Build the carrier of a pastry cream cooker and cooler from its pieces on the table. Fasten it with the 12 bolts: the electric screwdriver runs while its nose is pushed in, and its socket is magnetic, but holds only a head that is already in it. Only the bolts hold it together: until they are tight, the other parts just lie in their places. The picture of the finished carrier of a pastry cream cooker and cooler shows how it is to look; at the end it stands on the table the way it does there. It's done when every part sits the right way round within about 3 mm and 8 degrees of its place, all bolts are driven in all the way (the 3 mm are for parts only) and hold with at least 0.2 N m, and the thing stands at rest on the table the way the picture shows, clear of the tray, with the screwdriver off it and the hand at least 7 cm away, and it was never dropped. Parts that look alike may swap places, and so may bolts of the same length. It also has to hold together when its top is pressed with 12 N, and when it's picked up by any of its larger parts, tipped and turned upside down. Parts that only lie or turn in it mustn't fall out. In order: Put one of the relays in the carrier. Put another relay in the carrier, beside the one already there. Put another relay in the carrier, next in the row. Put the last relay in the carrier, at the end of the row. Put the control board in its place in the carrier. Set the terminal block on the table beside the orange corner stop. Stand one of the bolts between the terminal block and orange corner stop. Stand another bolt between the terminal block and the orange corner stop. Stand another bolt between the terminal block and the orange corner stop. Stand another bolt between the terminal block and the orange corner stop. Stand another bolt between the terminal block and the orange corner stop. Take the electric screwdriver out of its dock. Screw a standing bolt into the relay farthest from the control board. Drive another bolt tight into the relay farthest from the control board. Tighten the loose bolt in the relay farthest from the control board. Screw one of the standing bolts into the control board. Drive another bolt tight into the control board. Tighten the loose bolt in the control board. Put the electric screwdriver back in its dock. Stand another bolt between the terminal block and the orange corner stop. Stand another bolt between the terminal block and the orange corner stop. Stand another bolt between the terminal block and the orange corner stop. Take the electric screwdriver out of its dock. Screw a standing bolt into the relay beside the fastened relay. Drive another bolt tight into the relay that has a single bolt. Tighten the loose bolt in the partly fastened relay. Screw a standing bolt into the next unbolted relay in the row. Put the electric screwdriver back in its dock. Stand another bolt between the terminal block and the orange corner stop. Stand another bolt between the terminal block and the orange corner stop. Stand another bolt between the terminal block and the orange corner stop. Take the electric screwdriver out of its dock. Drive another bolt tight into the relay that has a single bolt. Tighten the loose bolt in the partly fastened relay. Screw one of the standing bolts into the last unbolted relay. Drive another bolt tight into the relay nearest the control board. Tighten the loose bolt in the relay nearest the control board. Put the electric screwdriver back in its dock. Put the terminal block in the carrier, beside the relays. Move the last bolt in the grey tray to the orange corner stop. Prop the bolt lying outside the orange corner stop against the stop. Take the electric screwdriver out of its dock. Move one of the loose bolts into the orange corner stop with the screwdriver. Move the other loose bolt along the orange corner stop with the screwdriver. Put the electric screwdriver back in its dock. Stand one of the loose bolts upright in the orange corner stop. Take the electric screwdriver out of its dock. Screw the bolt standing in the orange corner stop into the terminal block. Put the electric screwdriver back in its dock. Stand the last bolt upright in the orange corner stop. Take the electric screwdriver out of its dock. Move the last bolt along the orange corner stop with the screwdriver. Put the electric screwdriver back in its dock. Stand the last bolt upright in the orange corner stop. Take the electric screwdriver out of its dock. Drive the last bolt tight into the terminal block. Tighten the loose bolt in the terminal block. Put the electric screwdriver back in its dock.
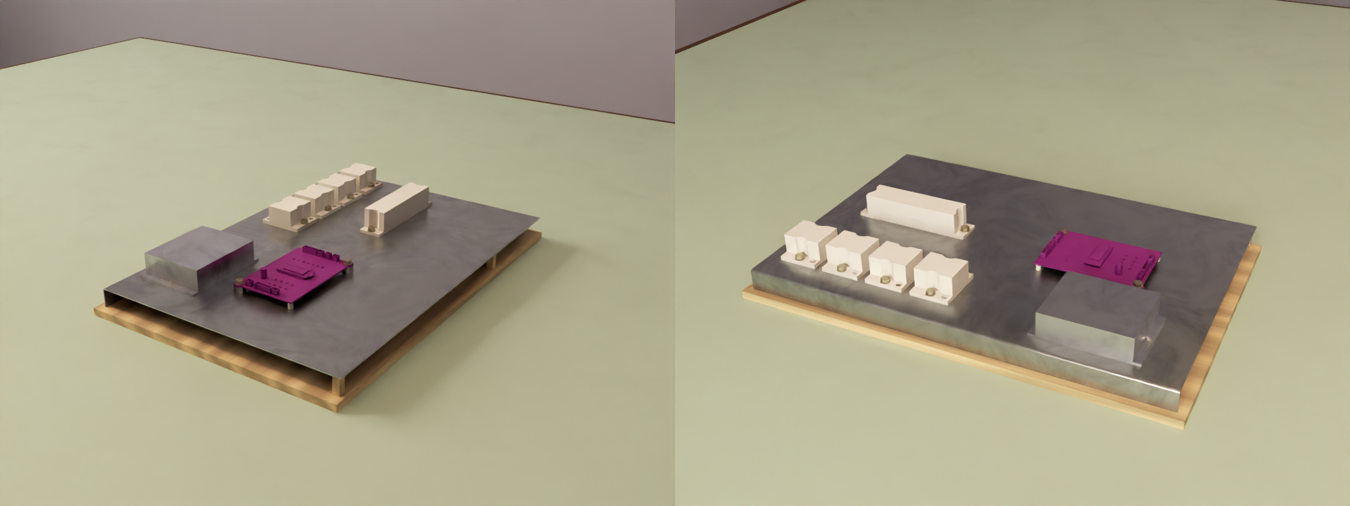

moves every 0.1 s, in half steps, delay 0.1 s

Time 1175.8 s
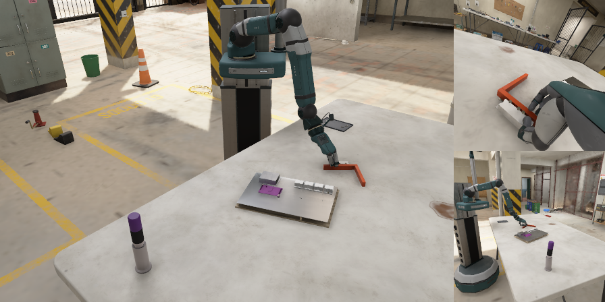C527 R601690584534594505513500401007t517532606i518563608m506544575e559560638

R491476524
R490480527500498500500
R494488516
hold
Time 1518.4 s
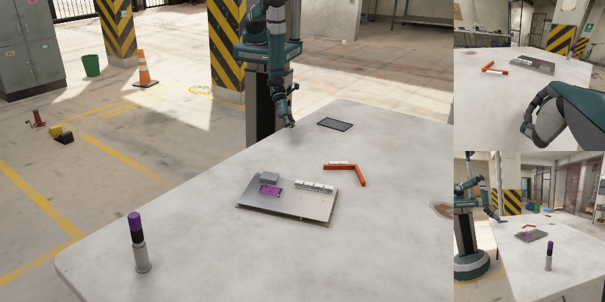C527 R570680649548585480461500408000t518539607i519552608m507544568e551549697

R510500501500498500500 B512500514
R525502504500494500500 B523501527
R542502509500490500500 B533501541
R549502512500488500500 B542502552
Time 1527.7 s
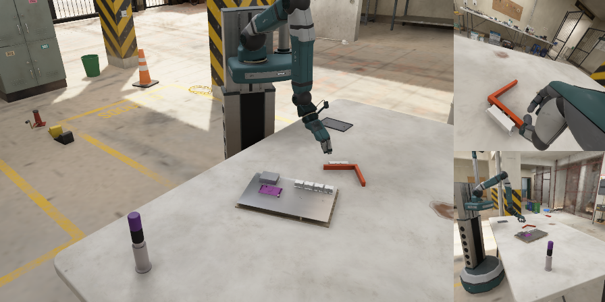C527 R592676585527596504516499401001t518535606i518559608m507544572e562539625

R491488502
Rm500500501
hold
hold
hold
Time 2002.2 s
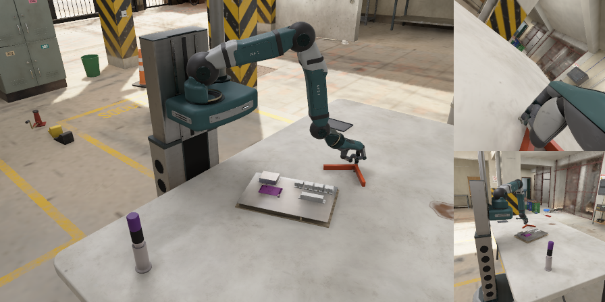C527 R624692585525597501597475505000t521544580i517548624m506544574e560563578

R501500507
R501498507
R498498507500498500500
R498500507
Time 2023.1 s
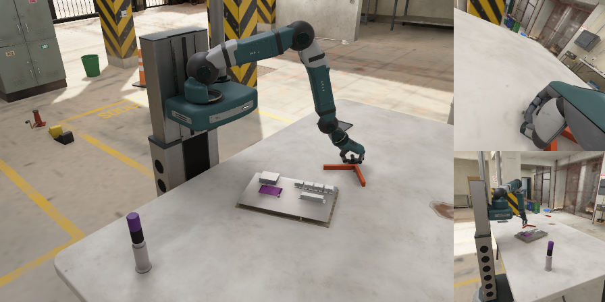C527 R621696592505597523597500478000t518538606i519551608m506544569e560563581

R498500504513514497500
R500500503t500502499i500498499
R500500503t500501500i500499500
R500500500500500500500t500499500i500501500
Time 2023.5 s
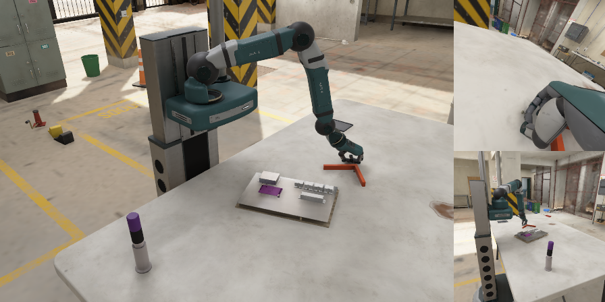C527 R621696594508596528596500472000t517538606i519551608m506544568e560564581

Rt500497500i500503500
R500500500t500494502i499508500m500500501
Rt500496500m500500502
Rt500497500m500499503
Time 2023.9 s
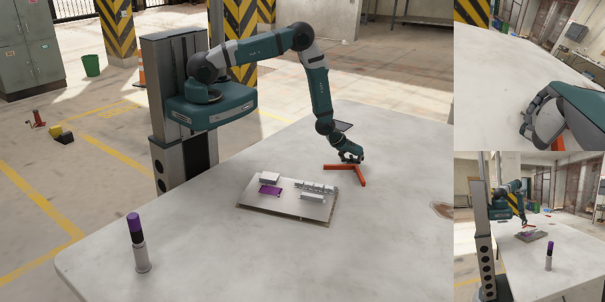C527 R621696594508596528596500471000t518536607i519556608m506543569e560564581

Rm500499503
Rm500500502
Rt500501500i500501499m500500502
hold
R500494500m500501502
R500490500
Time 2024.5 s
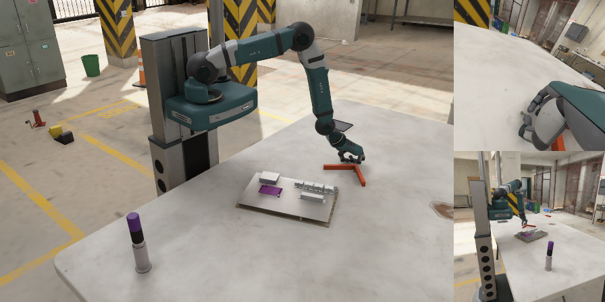C527 R621696594508596528596500472002t517534606i518559608m506543573e560564581

R499486496
R498484491
R497482487500502500500
R497482484
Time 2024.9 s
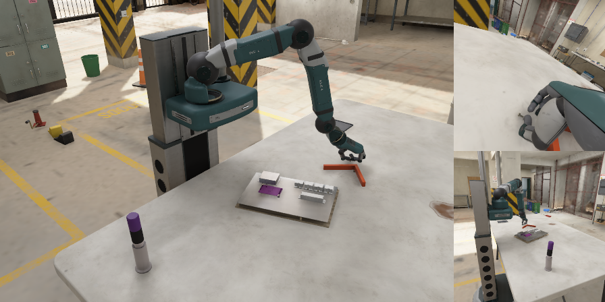C527 R621693592508596528596500471002t518535606i518560607m507544574e559560580

R497486487497500500500
R498492488
hold
R500498497
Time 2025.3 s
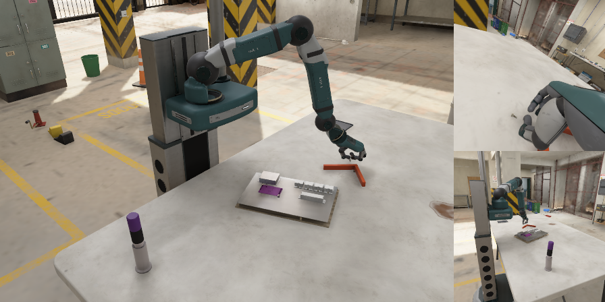C527 R621691590509596527596500471002t518535606i518560607m507544574e559558579

hold
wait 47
R500500503
R500502516500498500500
R502504524500494500500
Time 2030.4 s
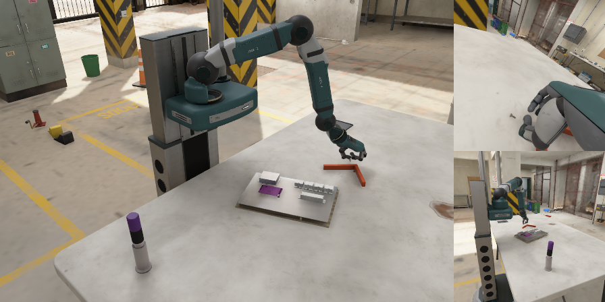C527 R621691590508596527596500471002t518535606i518560607m507544574e559558579

R502510524
R501516520500496500500
R499520511
R501520504
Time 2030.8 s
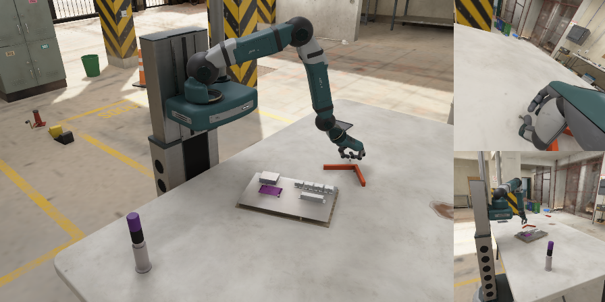C527 R621693595507596527597500474002t518535606i518560607m507544574e559561582

R501516502
R498512501
R500506500
hold
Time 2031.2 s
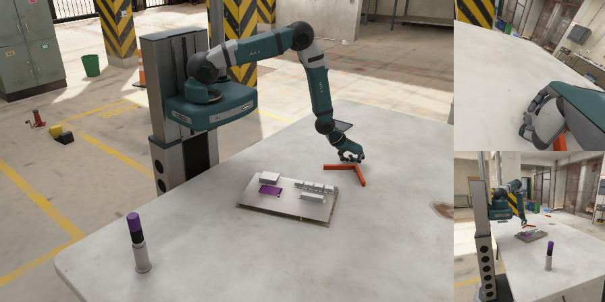C527 R621697595507596527597500474002t518535606i518560607m507544574e560564582

hold
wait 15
Rt500504500i501496500
hold
Ri500496500
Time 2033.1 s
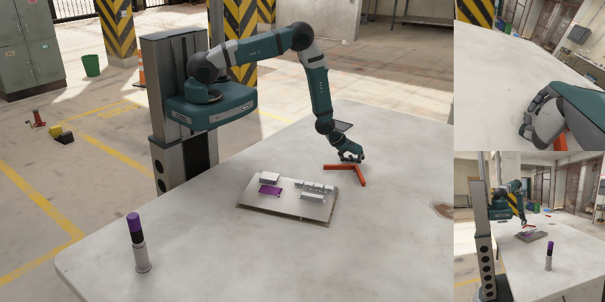C527 R621697595507596527597500474000t518537606i519557607m507544574e560564582

Ri500496500
Rt500501500i500496500
Rt500501500i501496500
Rt500499500i500498500
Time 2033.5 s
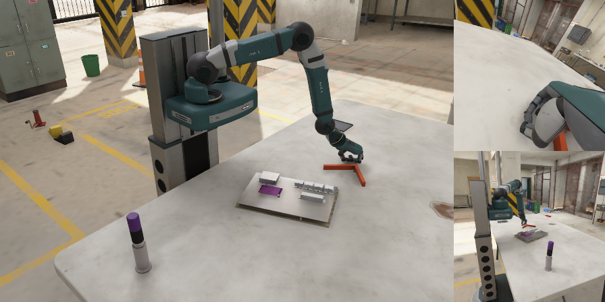C527 R621697595507596527597500474000t518539606i519553608m507544574e560564582

Rt500501499i500498499m500500497
hold
Rm500500497
R500496500m500500497
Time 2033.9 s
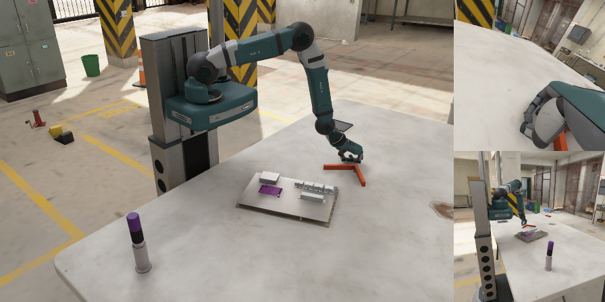C527 R621697595507596527597500474000t518539606i519552607m507544571e560564582

R500490500m500500497
R500486500
R497482500
R497480500
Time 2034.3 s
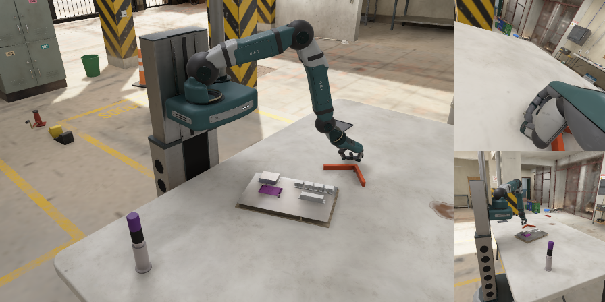C527 R621694595508596527597500474000t518539606i519552607m507544569e560562582

R499478498
R500482500
R500490500
hold
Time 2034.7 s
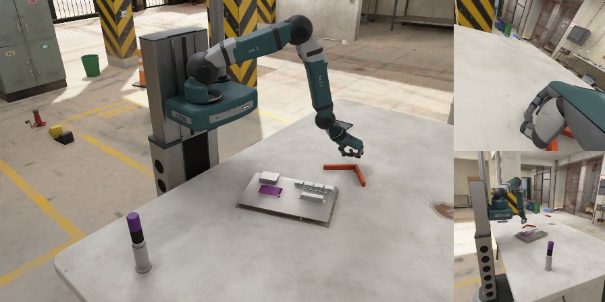C527 R621690595507596527597500474000t518539606i519552607m507544569e558558582

R500500500
hold
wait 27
R499498496
R499494480495496497500
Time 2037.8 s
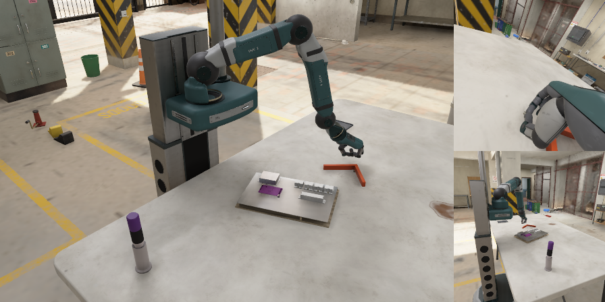C527 R621690595507596527597500474000t518539606i519552607m507544569e558558582

R499490462489494493500
R498488444484492490500
R495488436481492490500
R495492441484492490500
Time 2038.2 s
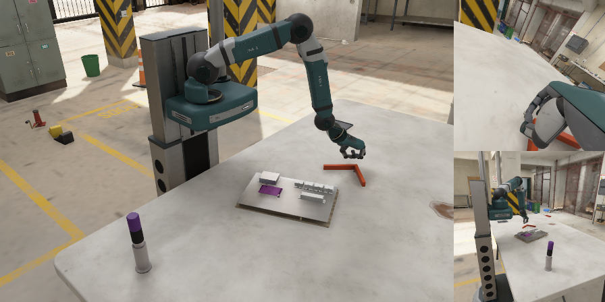C527 R621688584512598517598491480000t518539606i519552607m507544569e558556576

R497502456486494493500
R499512474492496496500
R501516489
R499512496
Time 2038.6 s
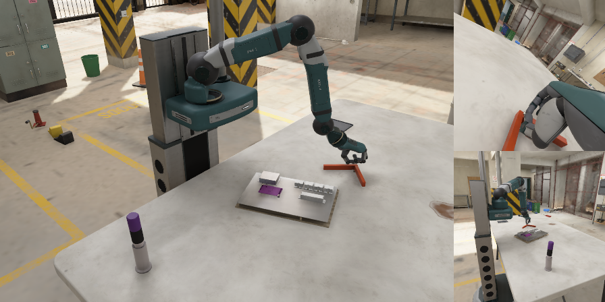C527 R621690577515598511598486484000t518539606i519552607m507544569e559558573

hold
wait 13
R500502500
R499504498
R497506500
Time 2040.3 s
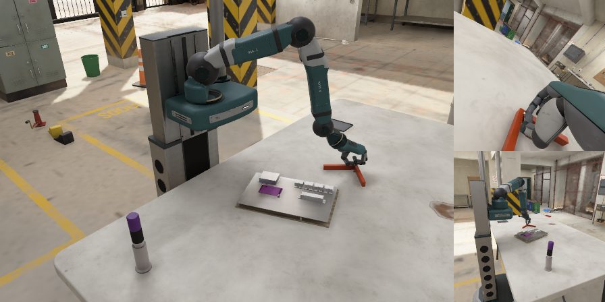C527 R620691577515598511598486484000t518539606i519552607m507544569e559559573

hold
R500500500
hold
hold
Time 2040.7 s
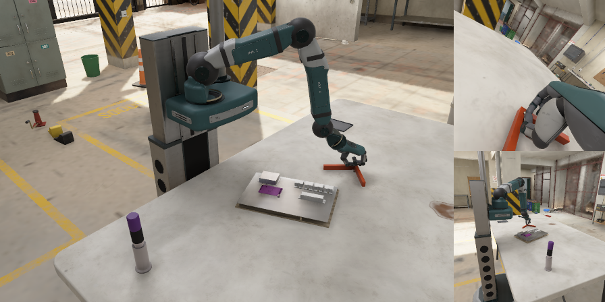C527 R620691577515598511598486484000t518539606i519552607m507544569e559559573

hold
hold
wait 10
R497500500
hold
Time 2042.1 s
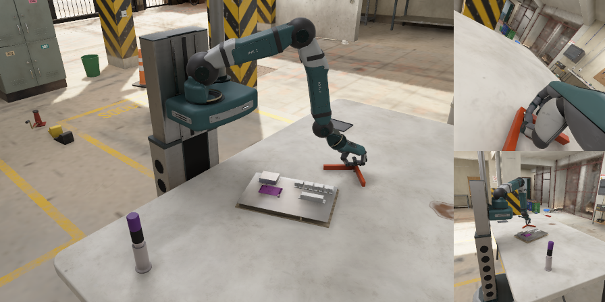C527 R620691577515598511598486484000t518539606i519552607m507544569e559559573

R500500500
hold
hold
hold
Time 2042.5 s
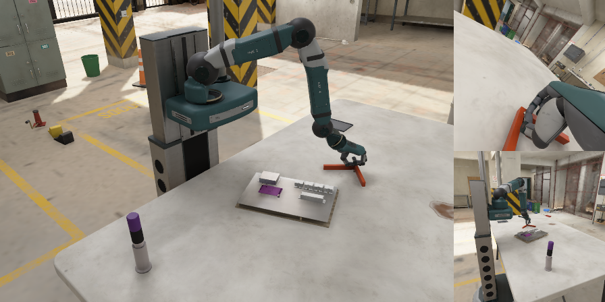C527 R620691577515598511598486484000t518539606i519552607m507544569e559559573

hold
hold
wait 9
R500502500
hold
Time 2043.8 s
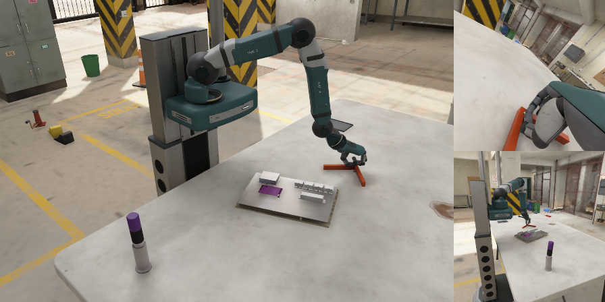C527 R620691577515598511598486484000t518539606i519552607m507544569e559559573

Rt500501500
hold
hold
hold
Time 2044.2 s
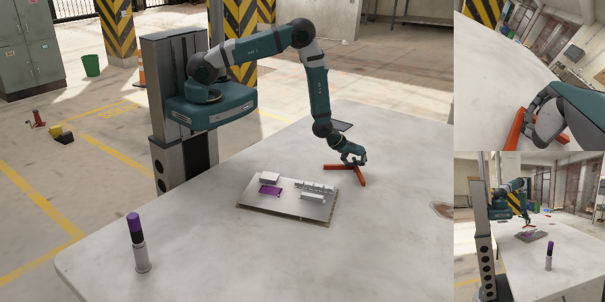C527 R620691577515598511598486484000t518539606i519552607m507544569e559559573

hold
hold
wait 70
Ri500499500
hold
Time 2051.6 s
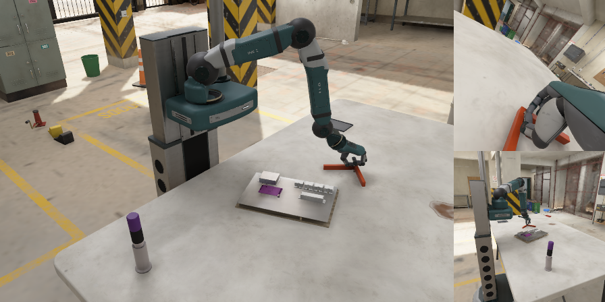C527 R620691577515598511598486484000t518539606i519552607m507544569e559559573

hold
Rm500500501
R500502500
hold
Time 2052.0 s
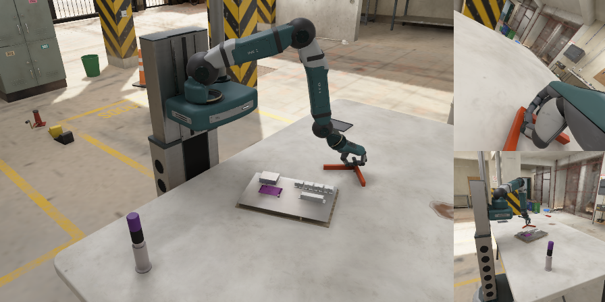C527 R620691577515598511598486484000t518539606i519552608m507544569e559559573

R500502500m500500501
R499504498
hold
hold
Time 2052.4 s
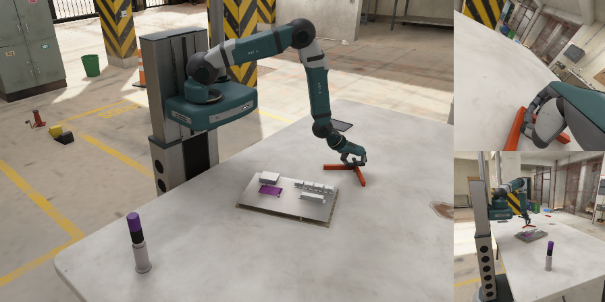C527 R620692577515598511598486484000t518539606i519552608m507544570e559560573

R500504500m500500501
hold
hold
hold
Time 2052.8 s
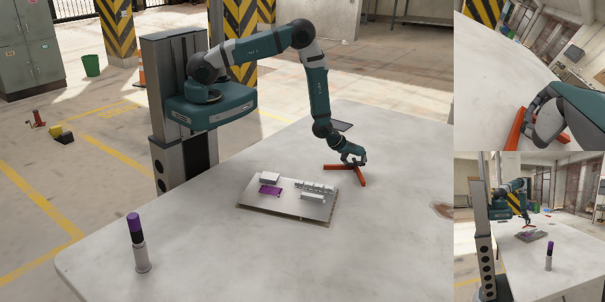C527 R620692577515598511598486484000t518539606i519552608m507544571e559560573

hold
Ri500499500
hold
hold
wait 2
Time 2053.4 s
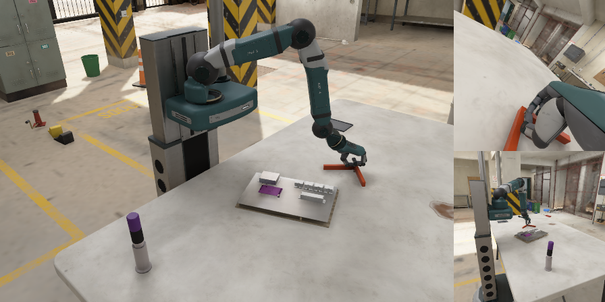C527 R620692577515598511598486484000t518539606i519552608m507544571e559560573

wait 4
Rt500500501
hold
hold
Rt501500500
Rt500500499i500499500
Rt500498500i500502500
hold
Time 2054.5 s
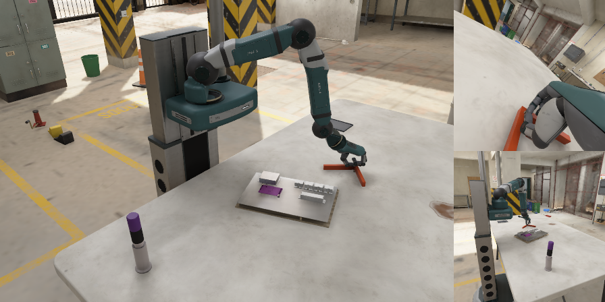C527 R620692577515598511598486484000t518539605i519552608m507544571e559560573

hold
hold
Rt500498501
hold
Rt500497501
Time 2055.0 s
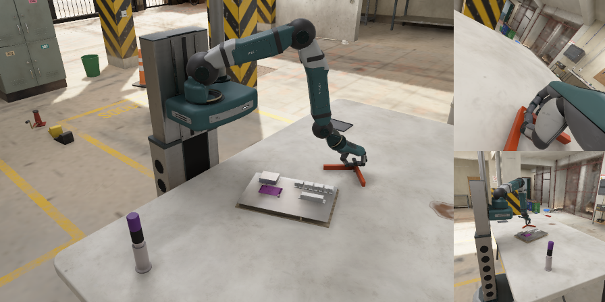C527 R620692577515598511598486484000t518538605i519554607m507544571e559560573

Ri499502501
hold
Rt500497502
hold
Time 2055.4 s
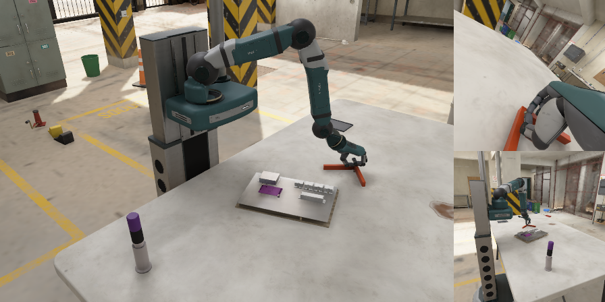C527 R620692577515598511598486484000t518537605i519554608m507544571e559560573

hold
hold
hold
hold
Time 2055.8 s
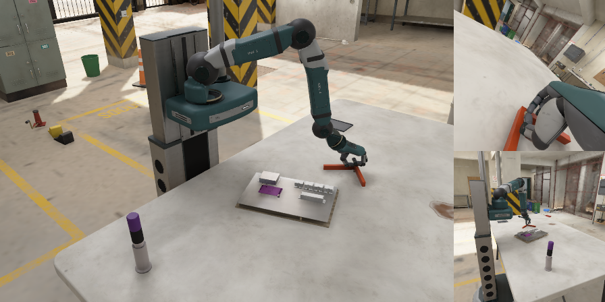C527 R620692577515598511598486484000t518537605i519555608m507544571e559560573

hold
Rt500497502
hold
R499502498
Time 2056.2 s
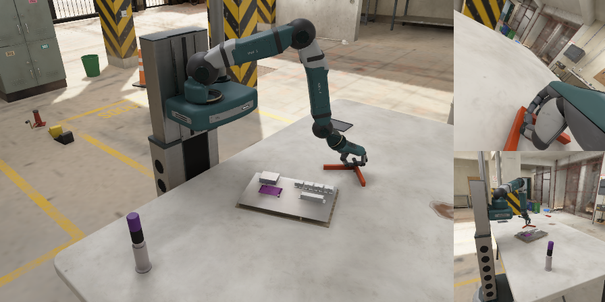C527 R620692577515598511598486484000t518537605i519555608m507544571e559560573

R500500500
Rt499503502i500496500m499500504
Rt500501500i501498499m499500503
Rt500502499i500497498m499500500
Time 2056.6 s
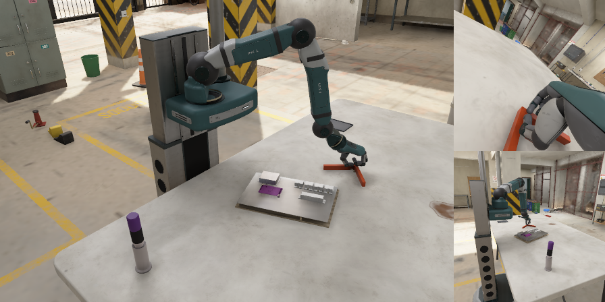C527 R620692577515598511598487484000t518537606i519554608m506543573e559559573

Rt500502499i500498499m500500497
hold
Rm500500497
hold
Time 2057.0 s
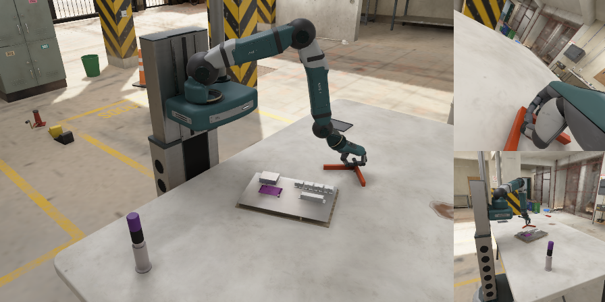C527 R620692577515598511598487484000t518539605i519552608m506543571e559560573

Ri500499499m500500498
hold
Rt500501500
hold
Ri500499500
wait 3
Ri500498499
hold
hold
Ri500499500
Rt500499500i500502500m500500502
Rt500498500i499505500m500500505
Rt500498501i499506500m500500505
Rt500498501m500499503
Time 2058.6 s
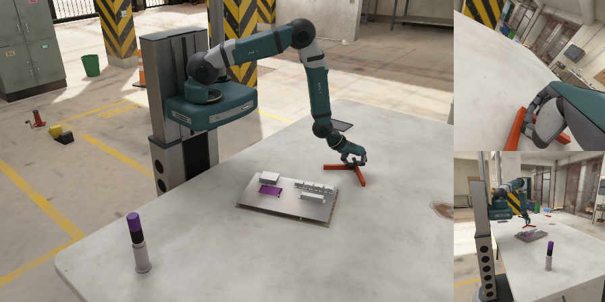C527 R620692577515598511598486484000t518539606i519554607m506543571e559560573

Rt500498501m500500502
Rt500497501
hold
Rt500493501i499503500
Rt500493501i500503500
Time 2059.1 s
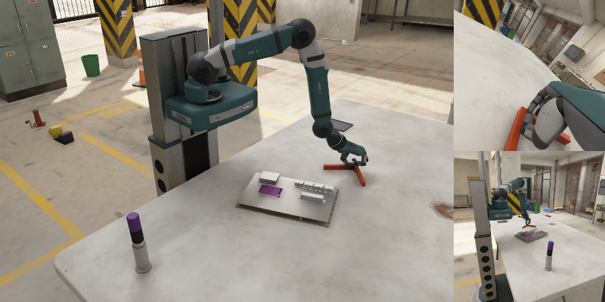C527 R620692577515598511598487484000t518537606i518558608m506543574e559560573

Rt500493501
Rt500495502i500501500
Rt500496501
Rt500497501
R497496497
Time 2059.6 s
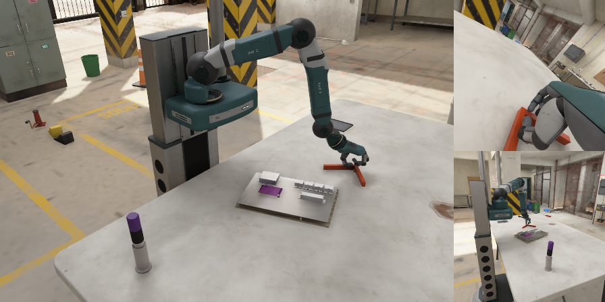C527 R620692577515598511598487484005t517532606i518560608m506543574e559559573

R497484490500502500500t501499501
R496474480502504499500t500501500
R497474471502506499500t500503500
R496482474500506500500
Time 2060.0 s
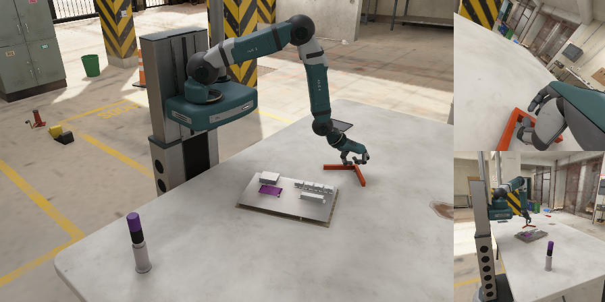C527 R619688574516598511597486482006t518531606i518560608m506543574e558557572

R500492484t500502500
R500498494
hold
hold
hold
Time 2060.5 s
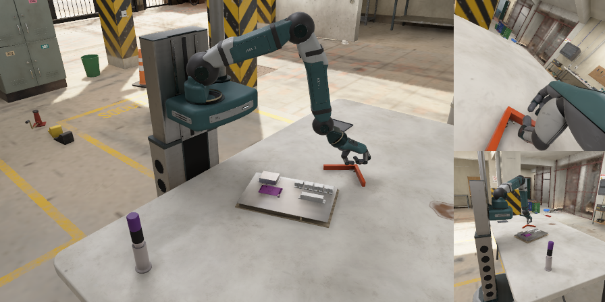C527 R619686572516598510597486480004t518533606i518560608m506543574e557554570

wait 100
R493496482494498500500
R484488456489498499500
R476482431484498500500
R469480416482498500500
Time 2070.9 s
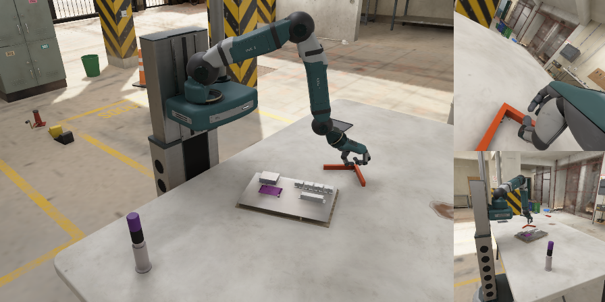C527 R617685565516599505597485482004t518533606i518560608m506543574e556552565

R462482409479498502500
R461480407479498502500
R458480407479500502500
R457478408477500504500
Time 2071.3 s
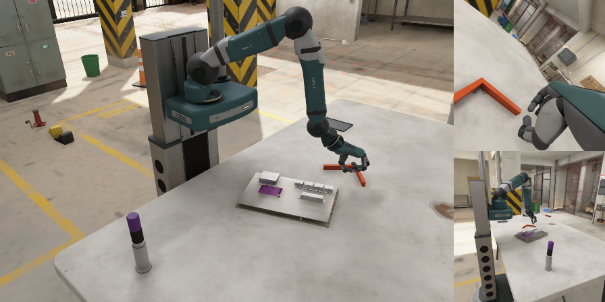C527 R609680546515598490598483485004t518533606i518560608m506543574e551547555

R452480412478498505500
R449482415480500507500
R445482413480500507500
R440480414478500508500
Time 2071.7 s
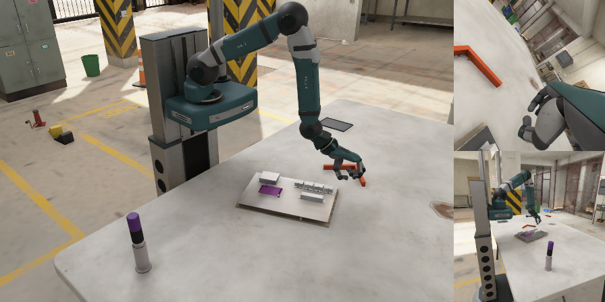C527 R599676527512596474598485488004t518533606i518560608m506543574e545542545

R437480417478500508500
R439478418478500508500
R436478421479502510500
R433478421481502511500
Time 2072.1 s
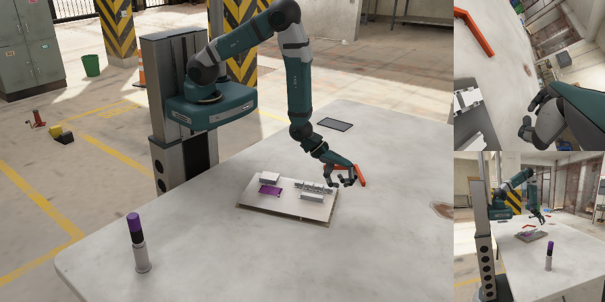C527 R586671509506591459599489491004t518533606i518560608m506543574e538538537

R430480423481502511500
R428480424479502512500
R428482427480502514500
R426482431482502515500
